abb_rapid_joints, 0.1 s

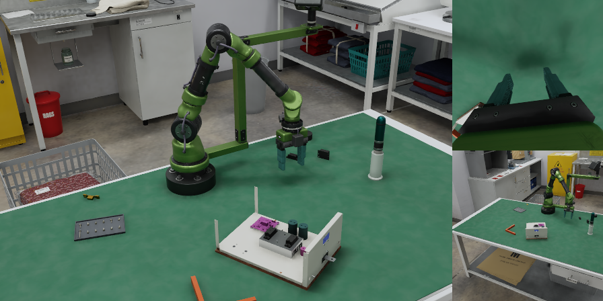R joints -52 17 11 122 -23 49 60, 171 295 70, 5 -3 -100, 4 100 -3, 64. Camera 1417 -569 905, -79 40 -46, 47 88 -4
MoveAbsJ [-52.4,17.4,11.0,122.0,-23.1,48.5,60.1], vmax, fine, tool0;
g_MoveTo 64.2;

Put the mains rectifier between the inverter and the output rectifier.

MoveAbsJ [-52.9,19.4,19.4,120.8,-26.3,49.2,62.0], vmax, fine, tool0;
